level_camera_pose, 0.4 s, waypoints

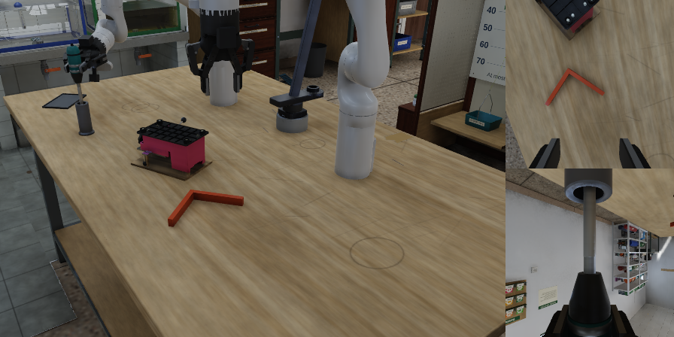R -517 377 1396, -10 14 -99, 100 0 -10, 36. L -64 292 951, 0 100 0, 95 0 32, 56. Camera 586, 0 46 89, 100 0 0
R371594599490514401600500490036 L484573488500600500595500532056

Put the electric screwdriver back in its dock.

R371608599490514402599500490026
